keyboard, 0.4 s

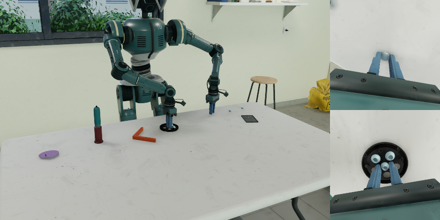R 33 711 1702, 0 100 0, 40 0 -92, 21. L 322 712 1945, -1 100 0, -53 0 -85, 21. Base. Camera 1491, 0 34 94, 100 -1 0

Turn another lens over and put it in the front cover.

R> r2 z3 L> x4
